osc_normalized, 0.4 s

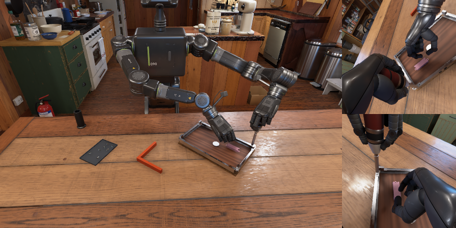R 486 309 58, -15 40 -91, 93 37 1, 4, tips 18 33 106, 18 61 108, 6 43 74, -10 40 66, -22 39 59. L 512 415 145, -3 4 -100, -63 78 5, 26, tips 16 -25 124, 24 -65 125, 6 -66 124, -10 -44 56, -22 -42 51. Base. Camera 1194 1 658, -84 5 -54, 5 100 0

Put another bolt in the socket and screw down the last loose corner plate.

[0.002, 0.001, -0.002, 0.000, 0.000, 0.000, 0.92, 0.000, 0.000, 0.000, 0.000, 0.000, 0.000, 0.000, 0.000, 0.000, 0.000, 0.000, 0.000, 0.000, 0.000, 0.000, -0.001, 0.003, 0.045, 0.000, 0.000, 0.000, 0.79, 0.000, 0.000, 0.000, 0.000, 0.000, 0.000, 0.000, 0.000, 0.000, 0.000, 0.000, 0.000, 0.000, 0.000, 0.000, 0.000, 0.000, 0.000]
